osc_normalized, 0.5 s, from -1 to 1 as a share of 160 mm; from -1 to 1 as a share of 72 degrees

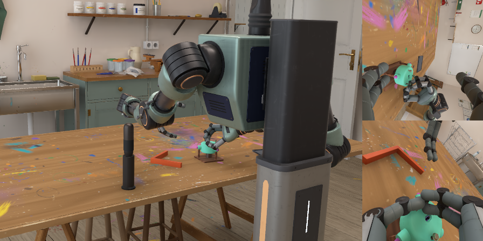R 520 -190 84, 75 51 -42, 65 -43 63, 0, tips 0 -6 128, 12 6 129, -12 6 129. L 617 -118 154, -10 -93 -35, -1 -35 94, 110, tips 0 64 146, 12 -63 147, -12 -63 147. Base. Camera -908 937 553, 80 -56 -21, -57 -82 3

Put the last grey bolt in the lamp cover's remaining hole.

[-0.004, 0.004, -0.014, 0.026, -0.041, 0.000, 0.99, 0.000, 0.000, 0.000, 0.000, -0.010, 0.003, 0.000, 0.000, 0.000, 0.000, 0.000, 0.000, 0.000, 0.000, 0.000, -0.74, 0.000, 0.000, 0.000, 0.000, 0.000, 0.000, 0.000, 0.000, 0.000, 0.000, 0.000, 0.000]
